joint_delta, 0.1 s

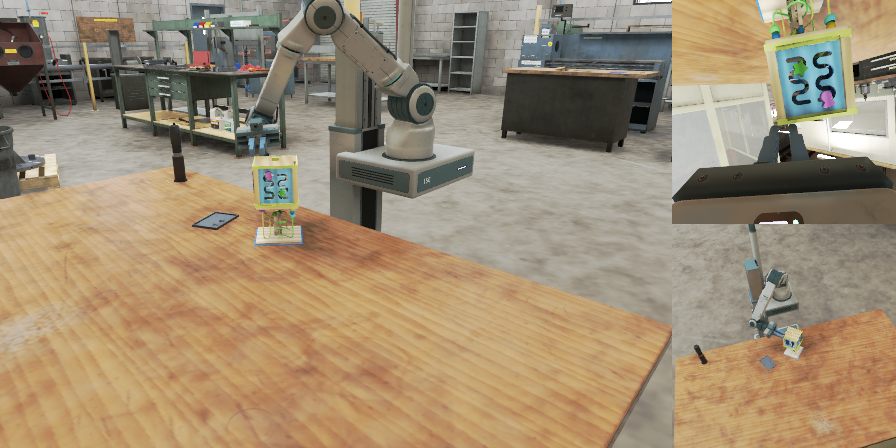R joints 105 46 -32 116 98 99 29, -65 -488 972, 73 -65 -19, 67 73 8, 14. Torso joints 507. Base. Camera 907 -1250 1231, -64 69 -35, 74 68 0

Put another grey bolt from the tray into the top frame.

R499495498503498500502500 B500500500
